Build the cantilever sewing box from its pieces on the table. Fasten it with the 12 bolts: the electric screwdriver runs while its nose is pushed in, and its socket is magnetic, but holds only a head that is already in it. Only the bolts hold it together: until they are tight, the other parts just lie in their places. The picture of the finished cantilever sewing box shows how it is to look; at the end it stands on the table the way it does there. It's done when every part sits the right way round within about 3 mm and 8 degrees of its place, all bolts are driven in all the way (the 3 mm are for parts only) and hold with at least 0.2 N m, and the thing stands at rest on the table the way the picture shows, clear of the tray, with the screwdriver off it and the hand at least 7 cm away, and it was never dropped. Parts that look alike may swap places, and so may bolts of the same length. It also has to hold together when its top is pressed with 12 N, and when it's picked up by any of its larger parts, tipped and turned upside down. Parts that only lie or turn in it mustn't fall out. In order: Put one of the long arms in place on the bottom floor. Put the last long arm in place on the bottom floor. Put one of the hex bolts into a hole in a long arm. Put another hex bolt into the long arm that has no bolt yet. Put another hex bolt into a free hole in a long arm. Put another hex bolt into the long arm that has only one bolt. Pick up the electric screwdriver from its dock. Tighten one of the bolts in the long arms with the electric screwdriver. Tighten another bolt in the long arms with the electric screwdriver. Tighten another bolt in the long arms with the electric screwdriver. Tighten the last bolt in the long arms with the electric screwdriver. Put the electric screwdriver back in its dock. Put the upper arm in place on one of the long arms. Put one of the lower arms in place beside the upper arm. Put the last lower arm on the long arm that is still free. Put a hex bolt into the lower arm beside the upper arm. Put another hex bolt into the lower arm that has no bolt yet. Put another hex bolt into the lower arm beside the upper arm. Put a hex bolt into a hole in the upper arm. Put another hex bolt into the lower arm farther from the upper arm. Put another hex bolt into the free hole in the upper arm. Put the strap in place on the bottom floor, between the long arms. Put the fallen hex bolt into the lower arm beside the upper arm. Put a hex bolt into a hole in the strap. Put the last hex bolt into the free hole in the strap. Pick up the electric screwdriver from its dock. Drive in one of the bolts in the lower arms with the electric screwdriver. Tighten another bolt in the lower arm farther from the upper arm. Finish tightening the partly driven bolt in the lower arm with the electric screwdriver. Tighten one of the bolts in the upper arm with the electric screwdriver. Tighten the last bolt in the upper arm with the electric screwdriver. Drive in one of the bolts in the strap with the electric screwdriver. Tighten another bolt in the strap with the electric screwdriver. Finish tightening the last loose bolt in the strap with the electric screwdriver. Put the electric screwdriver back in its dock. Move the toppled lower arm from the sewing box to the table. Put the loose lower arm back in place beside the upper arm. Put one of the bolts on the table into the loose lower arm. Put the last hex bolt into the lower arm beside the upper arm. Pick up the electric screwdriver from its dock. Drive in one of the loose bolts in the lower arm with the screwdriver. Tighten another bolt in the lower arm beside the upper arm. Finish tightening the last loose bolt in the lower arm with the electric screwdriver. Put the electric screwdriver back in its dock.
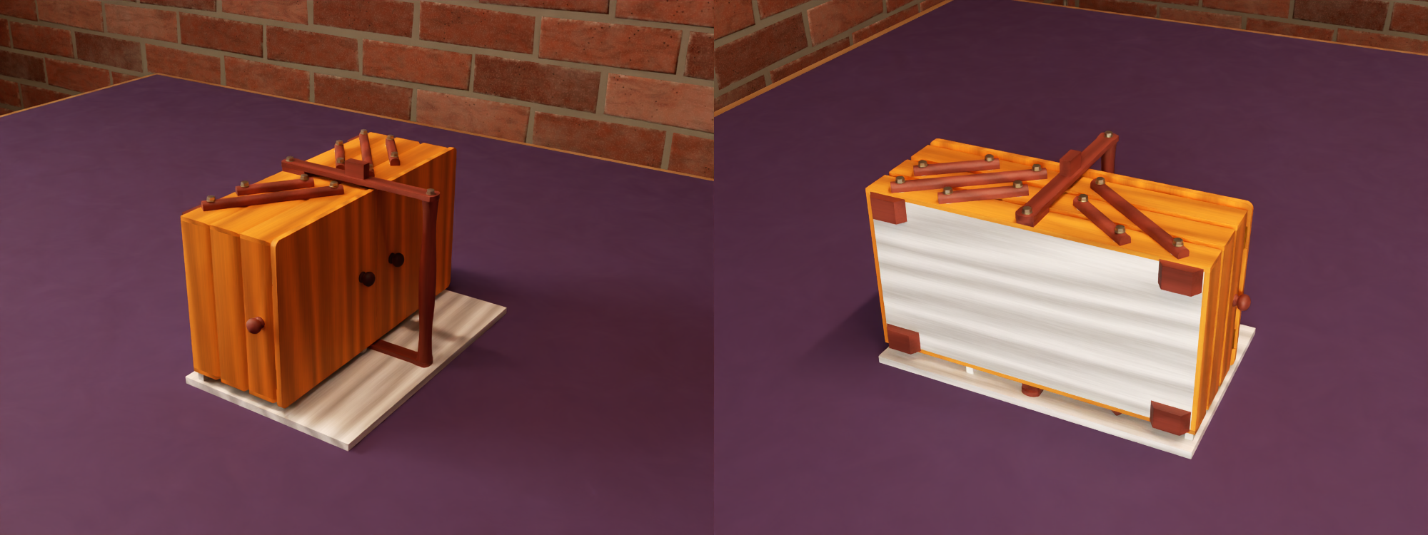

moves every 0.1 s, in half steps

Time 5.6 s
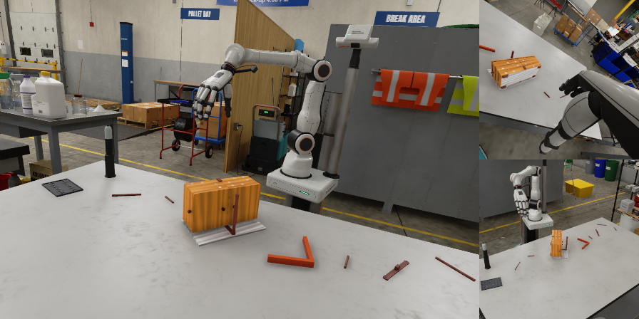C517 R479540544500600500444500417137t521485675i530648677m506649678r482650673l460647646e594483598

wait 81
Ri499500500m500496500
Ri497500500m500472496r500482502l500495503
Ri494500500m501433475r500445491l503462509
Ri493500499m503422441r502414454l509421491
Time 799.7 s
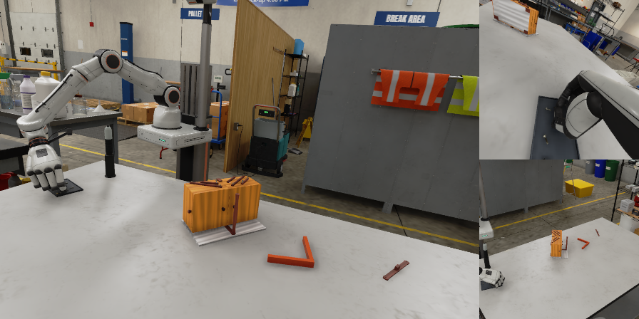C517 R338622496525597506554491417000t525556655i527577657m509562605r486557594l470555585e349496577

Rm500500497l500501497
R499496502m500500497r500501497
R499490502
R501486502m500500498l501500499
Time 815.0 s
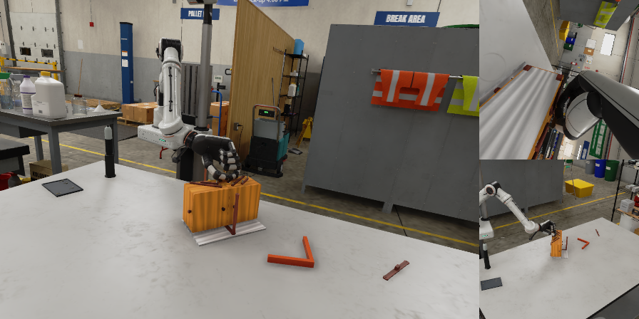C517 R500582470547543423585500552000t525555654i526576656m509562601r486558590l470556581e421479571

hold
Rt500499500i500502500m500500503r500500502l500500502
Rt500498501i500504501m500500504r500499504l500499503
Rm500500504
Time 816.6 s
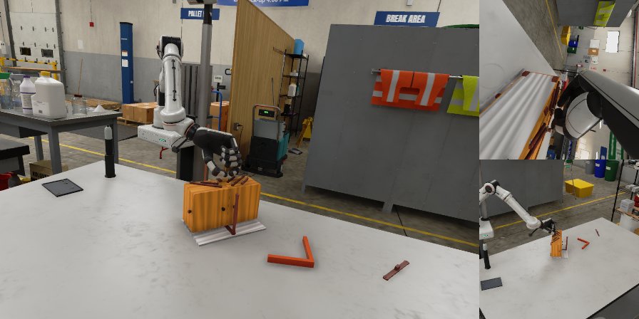C517 R499580471544557430585500553000t524553654i526581657m509562605r486557593l470555585e421476573

R503484495530502518500
R503486495530502520500
R503486495532500521500
R503486495532500519500
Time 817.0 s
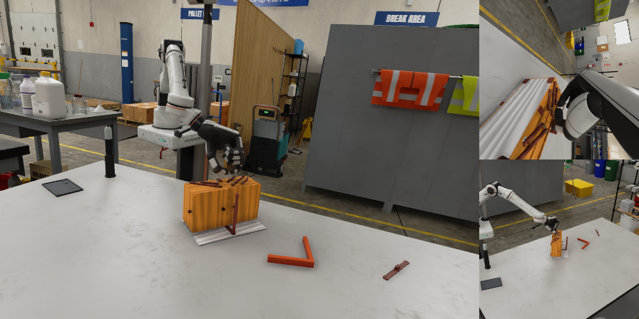C517 R500579470534577446585501553000t524553654i526581657m509562605r486557593l470555585e423480571

R503490495530502518500
R505490495530502518500
R505488495530500518500
R505492495530500518500
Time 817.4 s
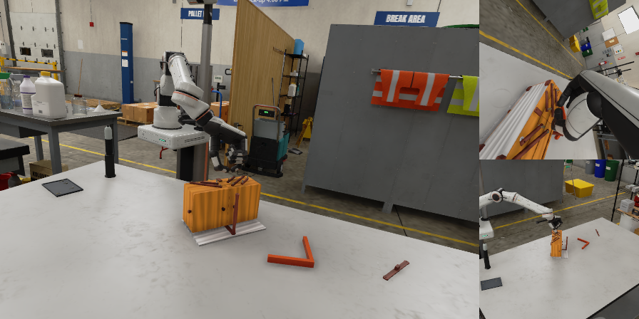C517 R500577469521591465585500553000t524553654i526581657m509562605r486557593l470555585e427492564

R503496497522502512500
R500498500
hold
R499496504500500500500
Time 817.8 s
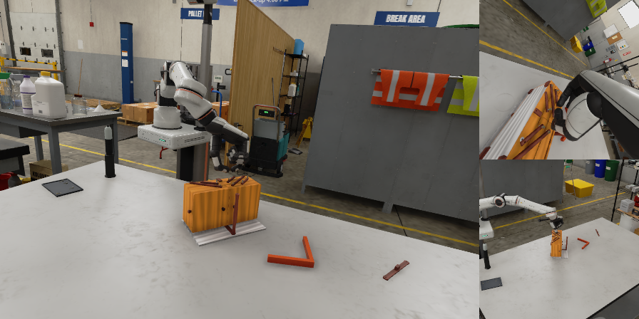C517 R500577469516595474585500553000t524553654i526581657m509562605r486557593l470555585e429502560

hold
hold
hold
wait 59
R498494499501506498500t500495500i500505500
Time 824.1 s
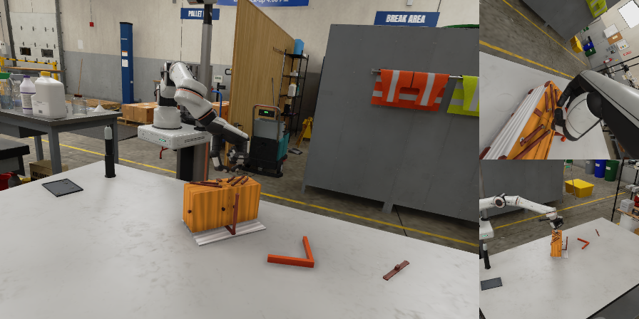C517 R500577469516595475585500553000t524553654i526581657m509562605r486557593l470555585e429503560

R497488495505518495500t500489500i499510499
R496482493508528494500t500487502i499513500
R498484491508532492500t500491501
R500490492509532490500t500496500
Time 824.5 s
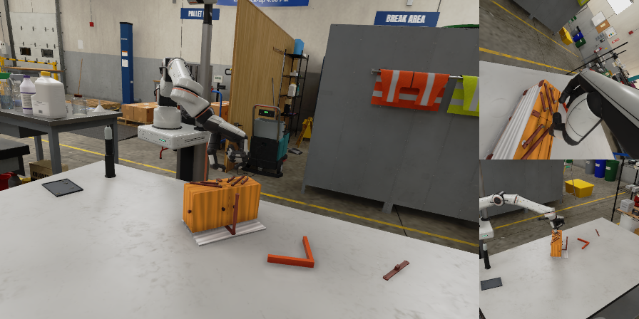C517 R500575467515596477592495539014t524541655i525592656m509562605r486557593l470555585e427498562

R500492492507532489500
R500492492507534489500
R502492492507534489500
R502494494504532491500
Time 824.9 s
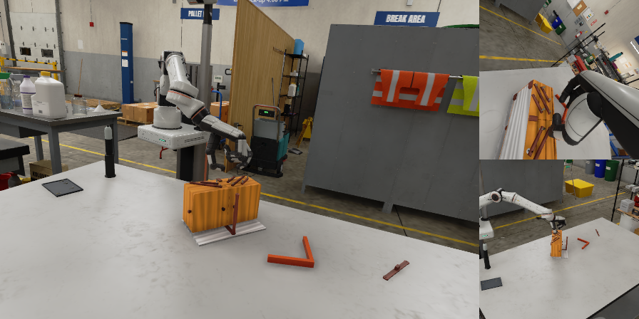C517 R500574465517596480598486514018t524539655i525594657m509562605r486557593l470555585e425491564

R502494494503534490500
R499494496502534492500
R497494497502534492500
R496496499500534492500
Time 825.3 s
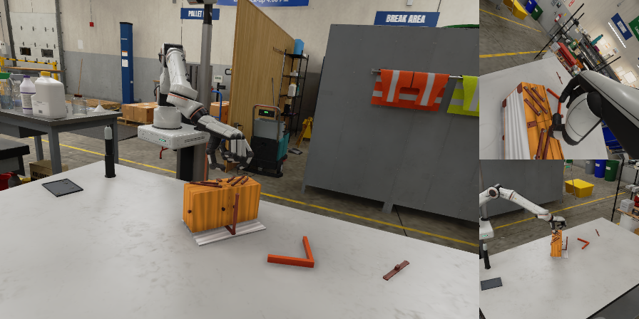C517 R500573463518596478596478484018t524539655i525595657m509562605r486557593l470555585e424483569

R496498501498534493500
R495498503497534497500
R492498506494536498500
R490500508493536502500
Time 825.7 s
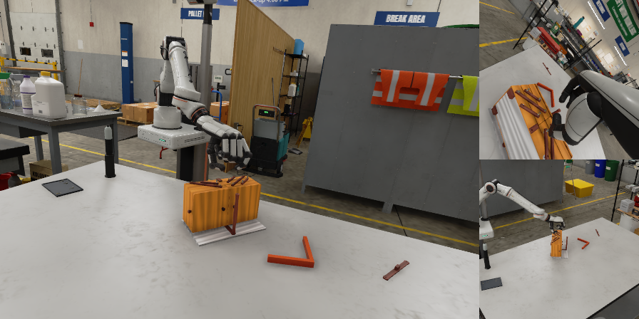C517 R499573462516595473588474460018t524539655i525595657m509562605r486557593l470555585e424475576

R487500511493534504500
R487498511493526504500
R492498508495514505500
hold
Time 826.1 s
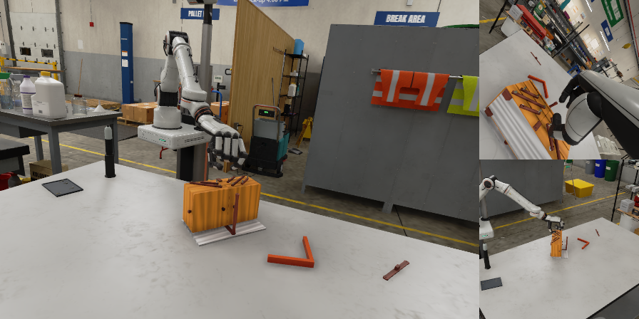C517 R496573463508594467579474444018t524539655i525595657m509562605r486557593l470555585e425470582

hold
hold
hold
hold
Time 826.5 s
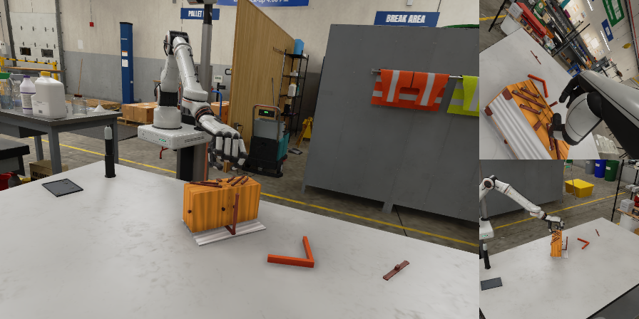C517 R496574463507594466579474444018t524539655i525595657m509562605r486557593l470555585e426470582

R500496500498502499500
R500492494498508499500
R499488489496514499500
R497486489494520500500
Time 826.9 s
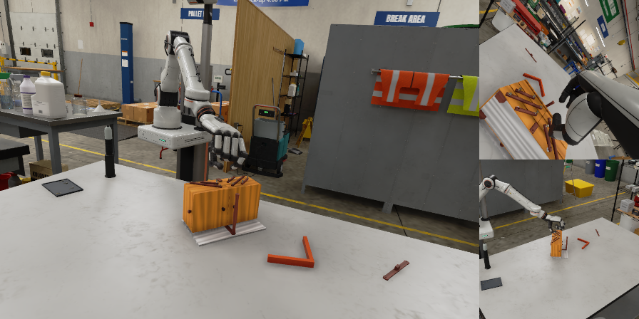C517 R496572461505593464574473439018t524539655i525595657m509562605r486557593l470555585e426470582

R492490492495526503500
R486492498498530506500
R480498505500530508500
R478504515504528509500
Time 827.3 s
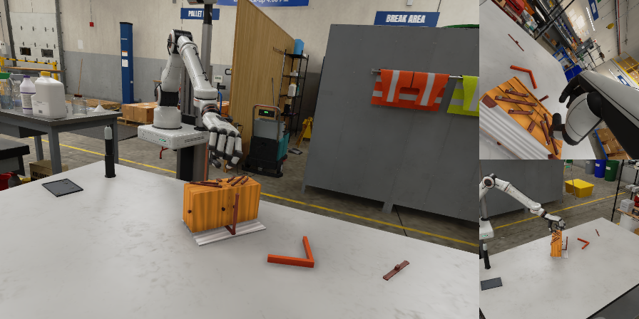C517 R493571460495593463562474426018t524539655i525595657m509562605r486557593l470555585e429468585

R478510523508526510500
R480510528510522509500
R485508525509516506500
R492506516505508505500
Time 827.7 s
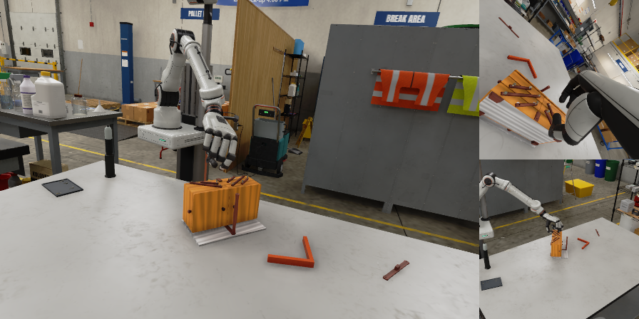C517 R488574465484594471550482415018t524539655i525595657m509562605r486557593l470555585e431467588

hold
R499500504
hold
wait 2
R498498501500502500500
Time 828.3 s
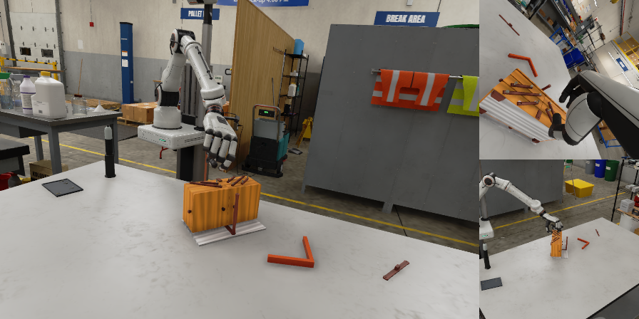C517 R488574466483594471550483415018t524539655i525595657m509562605r486557593l470555585e431467588

R491498504504512499500
R484500504509522496500
R483502504512528493500
R483504504515530491500
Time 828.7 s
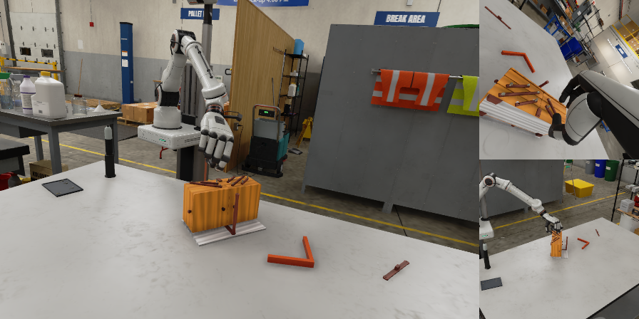C517 R485575466483596480536487408018t524539655i525595657m509562605r486557593l470555585e432468587

R485504502517530492500
R485506502517530490500
R485508500516528488500
R485508500514528487500
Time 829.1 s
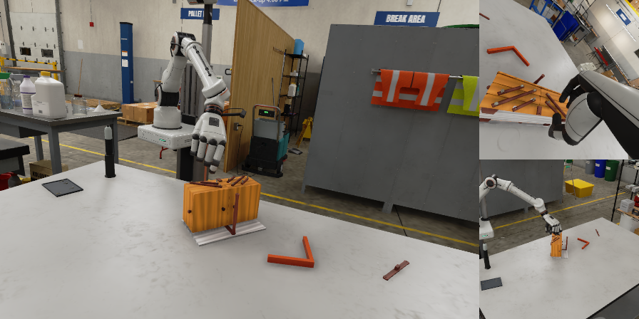C517 R482577467488599496513497401018t524539655i525595657m509562605r486557593l470555585e432470584

R484508498516528486500
R486512498514526485500
R488516499511522490500
R490522499506514493500
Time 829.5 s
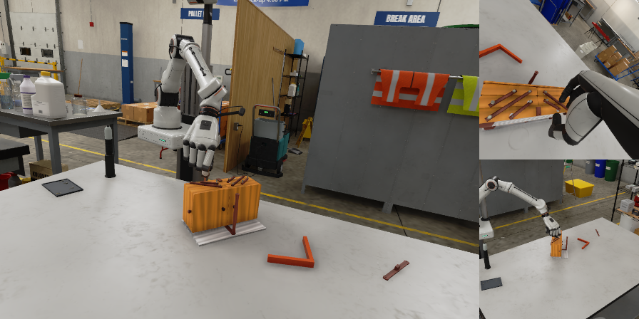C517 R480580467499600507494507400018t524539655i525595657m509562605r486557593l470555585e432474581

R494514500503506497500
hold
hold
hold
hold
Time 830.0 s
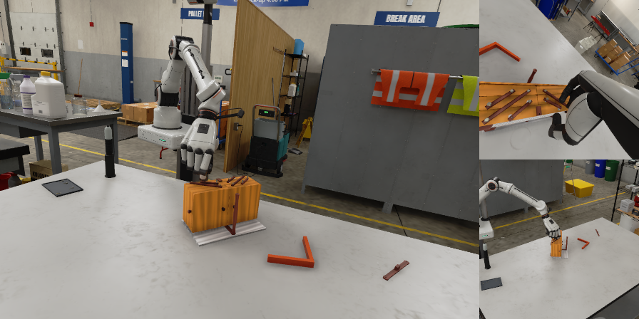C517 R479582467501600509491509401018t524539655i525595657m509562605r486557593l470555585e432475580

R499498502
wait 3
R499500502
R499504502
R499506502
R499508502
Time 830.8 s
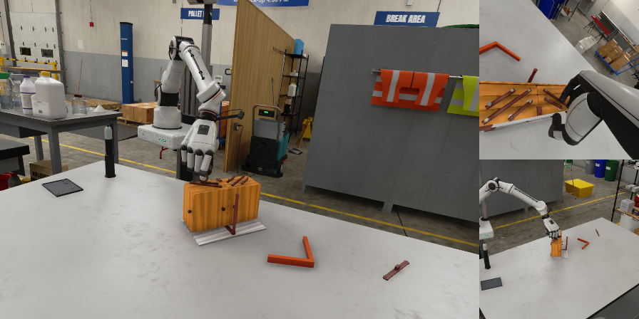C517 R479583467500600509491509401018t524539655i525595657m509562605r486557593l470555585e432475579

R499508502
R499508502
R499504502
Ri499500500
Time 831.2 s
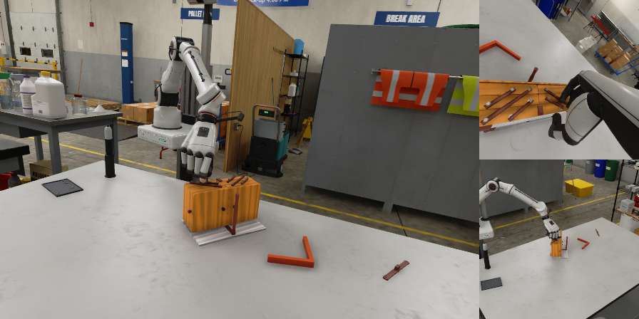C517 R479585467501600509491509401018t524539655i525594656m509562605r486557593l470555585e432476579

R499504504
hold
hold
hold
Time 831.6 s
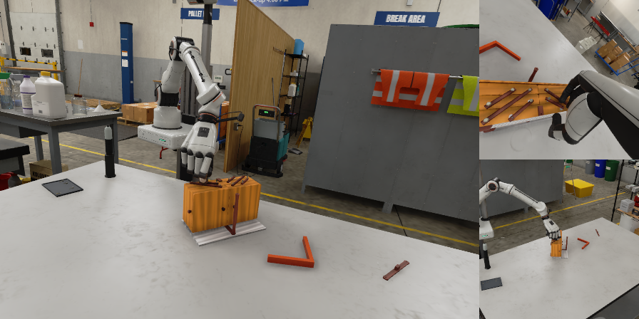C517 R479585467501600508491508401018t524539655i524594656m509562605r486557593l470555585e432476579

R497502503i500501501
R497500503i499501501
R499498504
R498498506
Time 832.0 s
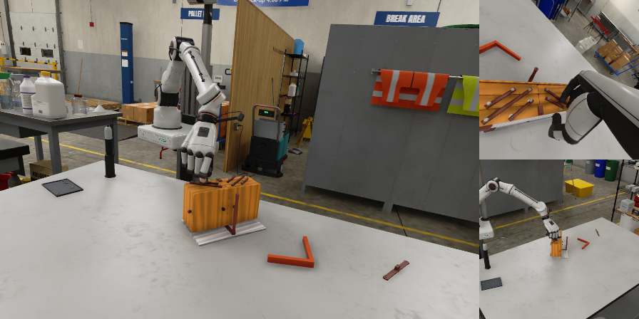C517 R479585467501600508491508401018t524539655i524594656m509562605r486557593l470555585e432476579

R498498508
R498500508
R500500506
R500498508
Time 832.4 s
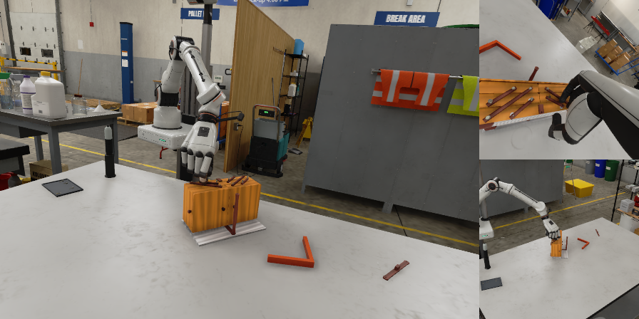C517 R479585468501600509491509401018t524539655i524595657m509562605r486557593l470555585e432475579

hold
hold
Ri500499500
hold
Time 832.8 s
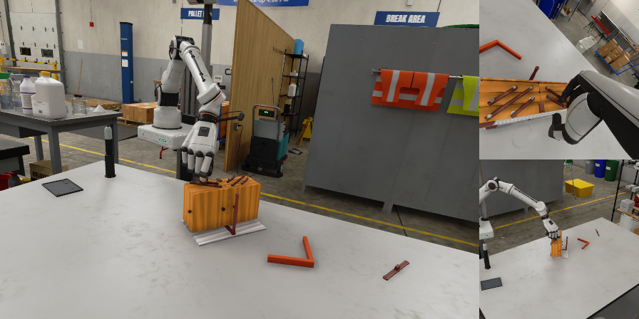C517 R479585468501600509491509401018t524539655i524595657m509562605r486557593l470555585e432475580

hold
hold
R497494503t500504500i501495500
R495482503t500510500i501490500
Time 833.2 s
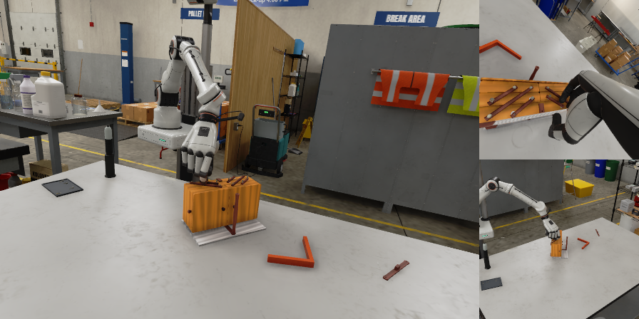C517 R479585468500600509491509401017t524539655i524594657m509562605r486557593l470555585e432474580

R487472503t500511500i502488500
R476470504t500509500i501494500
R472476505t500498500i500499500
R472486505t500496499i500497499m500500499r499501499l500500499
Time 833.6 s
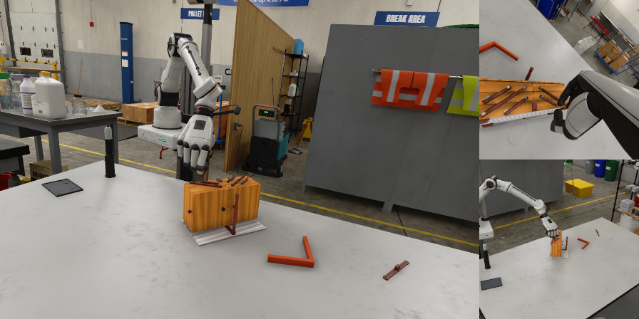C517 R475579469501600509491509401001t524550655i526583657m509562605r486557593l470555585e429471582

R476490504t500498498i500494498m500499495r500500496l500500496
Rt500502499i501494498r500500496
Rt500503499m500500495r500500496l501501496
Rt500503500m500500495r500500496l501501496
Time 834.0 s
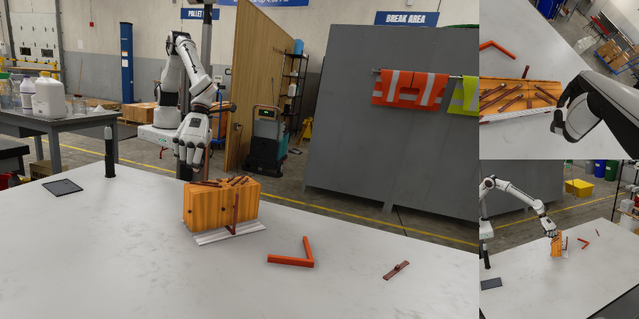C517 R472578469501600509491509401000t525548653i526578655m509561600r486557590l470555581e428470583

Rr500500496
Rt500502500m500500496r500501496l500500497
Rm500501496r500501496l500501497
Rt500502501i499503502m500500505r500500504l500499504
